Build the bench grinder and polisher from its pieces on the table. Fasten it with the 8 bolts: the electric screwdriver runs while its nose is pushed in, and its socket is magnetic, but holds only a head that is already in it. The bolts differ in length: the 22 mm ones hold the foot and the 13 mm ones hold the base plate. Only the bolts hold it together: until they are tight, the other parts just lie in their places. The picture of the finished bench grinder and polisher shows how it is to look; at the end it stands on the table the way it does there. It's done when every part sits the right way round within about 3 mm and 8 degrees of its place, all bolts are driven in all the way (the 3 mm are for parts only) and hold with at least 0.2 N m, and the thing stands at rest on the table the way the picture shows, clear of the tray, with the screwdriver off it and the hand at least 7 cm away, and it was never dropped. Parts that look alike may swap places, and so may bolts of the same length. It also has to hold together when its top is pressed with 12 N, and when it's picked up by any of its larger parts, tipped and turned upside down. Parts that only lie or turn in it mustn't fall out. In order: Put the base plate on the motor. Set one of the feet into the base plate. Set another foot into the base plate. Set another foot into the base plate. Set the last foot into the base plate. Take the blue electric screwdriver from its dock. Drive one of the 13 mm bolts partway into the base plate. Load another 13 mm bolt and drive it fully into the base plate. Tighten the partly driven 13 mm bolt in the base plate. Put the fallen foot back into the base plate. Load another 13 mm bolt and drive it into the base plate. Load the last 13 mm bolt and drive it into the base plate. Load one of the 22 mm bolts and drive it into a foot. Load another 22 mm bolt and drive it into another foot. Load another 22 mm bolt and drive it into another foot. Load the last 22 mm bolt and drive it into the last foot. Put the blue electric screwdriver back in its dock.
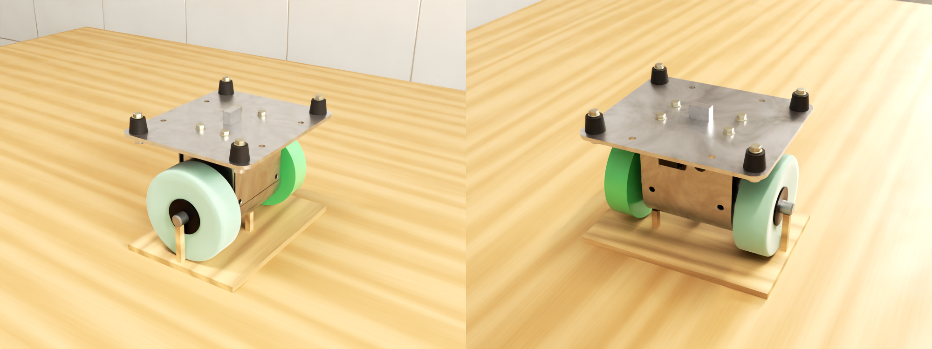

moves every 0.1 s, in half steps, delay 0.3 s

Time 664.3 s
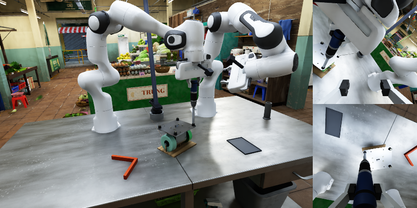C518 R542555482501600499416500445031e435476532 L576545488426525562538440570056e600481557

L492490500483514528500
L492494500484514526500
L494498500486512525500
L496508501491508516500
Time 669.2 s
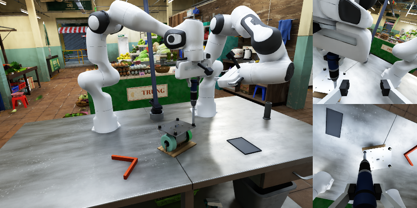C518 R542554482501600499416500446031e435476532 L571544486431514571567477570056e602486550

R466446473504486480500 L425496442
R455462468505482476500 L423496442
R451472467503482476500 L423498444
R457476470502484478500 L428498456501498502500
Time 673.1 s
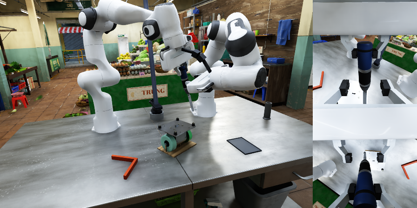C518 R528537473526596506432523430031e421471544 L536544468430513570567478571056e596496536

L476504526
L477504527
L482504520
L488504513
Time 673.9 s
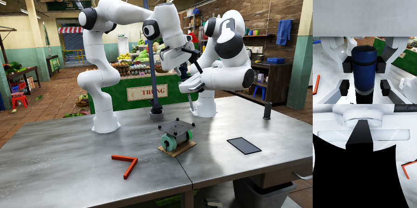C518 R528537473526596506432523430031e421471544 L528546475430513570567478571056e593491541

L500500500500500500460
L500500500500500500460
L500500500500500500460
L500500500500500500460
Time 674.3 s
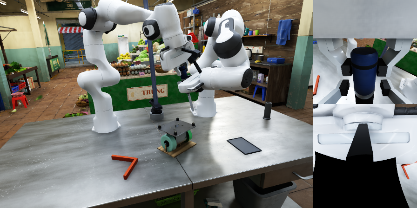C518 R528537473526596506432523430031e421471544 L528546476430513570567478571056e593490541

L500500500500500500463
R498500499
hold
hold
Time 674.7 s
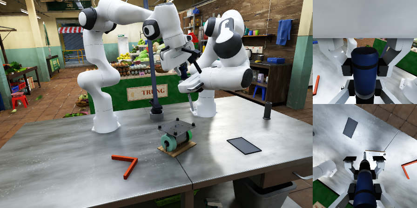C518 R528537473526596506432523430031e421471544 L528546476430513570567478571031e593491541

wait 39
R500500500500498500525
hold
hold
hold
L500498500
R498494499 L508498502498498499500
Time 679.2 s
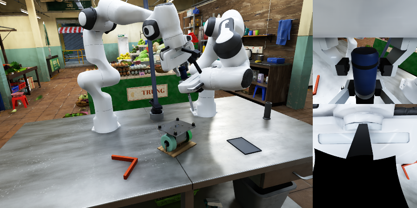C518 R528537473526596506432523430050e421471544 L528546476430513570567477571031e593490541

R496484499 L520500504498494499500
R492464498 L539500508498486499500
R487448496 L559500513498480501500
R479430494 L580502518496474501500
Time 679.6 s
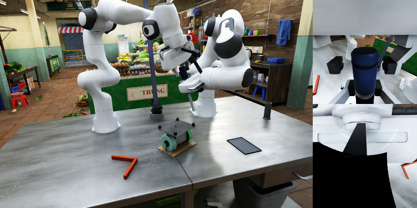C518 R527536473526596506432523430056e421471544 L529546476430514570566478571031e593490542

R471418485 L602504522495468503500
R478422496 L604500522493464504500
R481436494 L601500524493466502500
R487454496 L602500522496468501500
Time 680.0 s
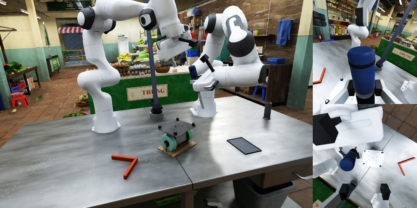C518 R524524472526596506432523430056e419471546 L543546479419515557554480581032e595484550

R492472498 L602500522498468501500
R498486499 L602502522496468501500
L600502521496468501500
L601500519496466501500
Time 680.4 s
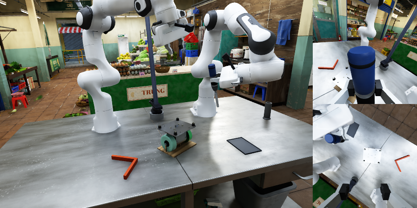C518 R521512471527596506432523430056e417470548 L565547484407515534532484593032e596477563

L603500518496466501500
L605502519496468501500
L606504517495468503500
L603504518493466502500
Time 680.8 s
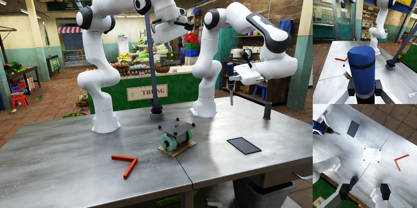C518 R521511471526596506432523430056e417470548 L586547489402515509507488599032e597474572

L603504520494466500500
L600502528496466501500
L599502533495466503500
L597502539495466503500
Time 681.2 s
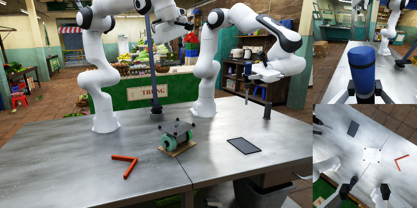C518 R521511471526596506432523430056e417470548 L609548493402514484483493598032e600474577

L596502543496466501500
L594502549496466501500
L590502554495466503500
L587504559495466503500
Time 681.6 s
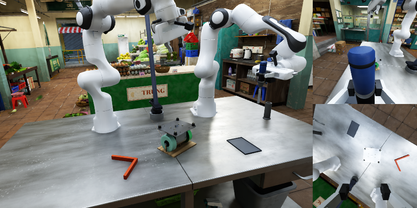C518 R521511471527596506432523430056e417470548 L630549500409511459459495591032e603474581

L583504564496466501500
L578502569494466500500
L572502575493466502500
L565502582495466503500
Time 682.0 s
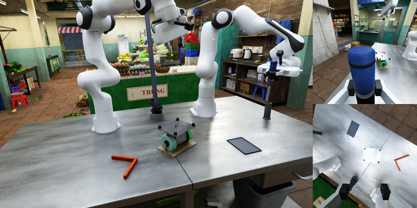C518 R521511471527596506432523430056e417470548 L649549512423508437437498578032e605473585

L560500587495466503500
L552500591496466501500
L547502593496466501500
L544504597495466503500
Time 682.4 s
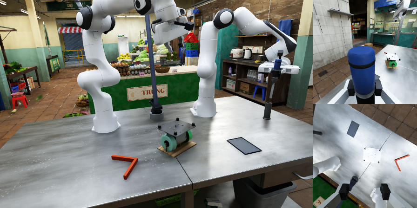C518 R521511471527596506432523430056e417470548 L664550529441505419419500559032e606473590

L541508594495468503500
L534528577496474501500
L523550555496482501500
L512568529498490501500
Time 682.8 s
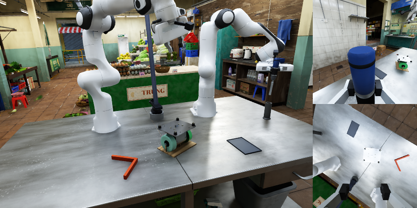C518 R521511471526596506432523430056e417470548 L675551549464501407407500536032e605473596

L505576510
L501580498e561526491
L499580498
L498574499
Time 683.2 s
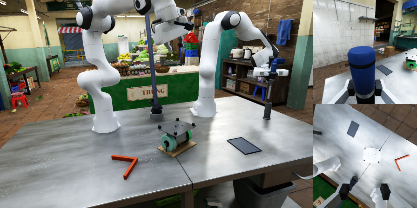C518 R521511471527596506432523430056e417470548 L679562560475499403403501525032e612475597

L498566499
L500550500
L500532500
L500514500
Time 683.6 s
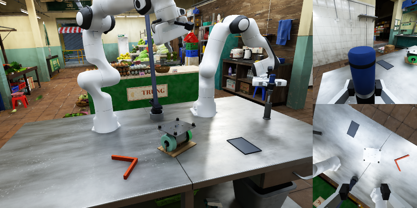C518 R521511471527596506432523430056e417470548 L679579560475498403403501525032e625481595

L500504500
hold
hold
hold
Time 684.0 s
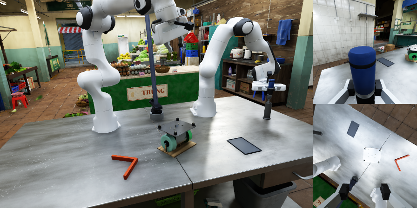C518 R521511471526596506432523430056e417470548 L679585560475498403403501525032e632485594

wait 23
L500504500
L500508500501500498500
L500516500
L500520500501500496500
L499526498
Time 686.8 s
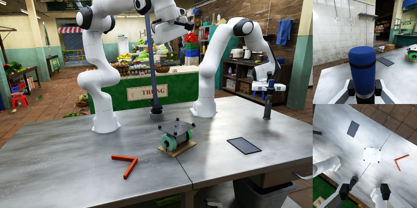C518 R521511471526596506432523430056e417470548 L679586560475499403403501525032e632486594

L499524498499500496500
L499522498
L500516500501500498500
L500510500
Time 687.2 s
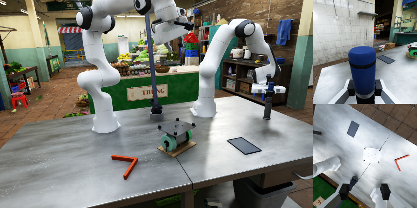C518 R521511471526596506432523430056e417470548 L679590559474500403403503526032e634488593

L500506500
L500504500
hold
hold
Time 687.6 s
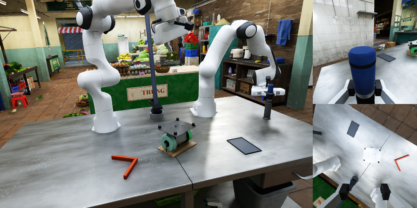C518 R521511471526596506432523430056e417470548 L679594559474500403403505526032e637490593

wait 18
L500500500500500500524
hold
hold
hold
hold
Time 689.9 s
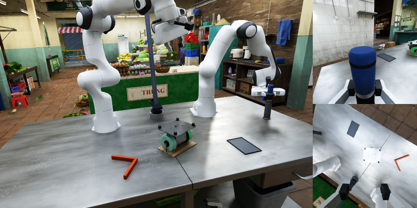C518 R521511471526596506432523430056e417470548 L679594559474500403404505526038e637490593

L501500504
L503500511
L507500527
L511500541
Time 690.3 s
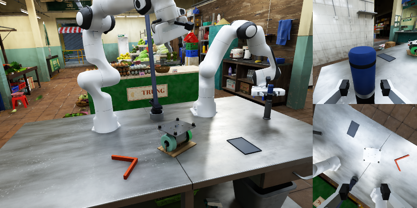C518 R521511471526596506432523430056e417470548 L679594559474500403404505526056e637490593

L515500555
L517500561
L515500561
L514500552
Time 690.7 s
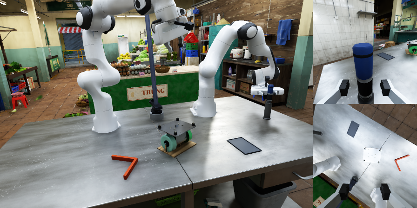C518 R521511471526596506432523430056e417470548 L680594566474500403403505526056e639491594

L510500536
L506500523
hold
hold
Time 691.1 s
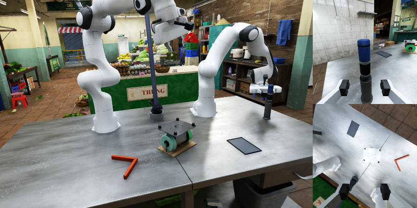C518 R521511471527596506432523430056e417470548 L684594578474500403403505526056e642494599

L500500500
L500500500
hold
hold
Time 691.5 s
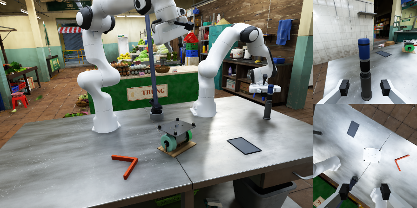C518 R521511471526596506432523430056e417470548 L684594580474500403403505526056e642495600

hold
hold
hold
hold
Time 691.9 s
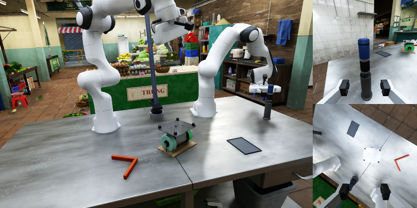C518 R521511471526596506432523430056e417470548 L684594580474500403403505526056e642495600

hold
hold
hold
hold
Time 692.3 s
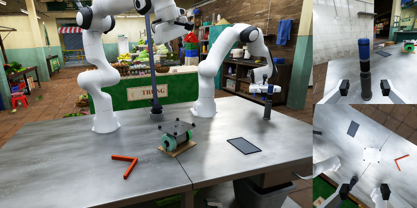C518 R521511471526596506432523430056e417470548 L684594580474500403403505526056e642495600

done
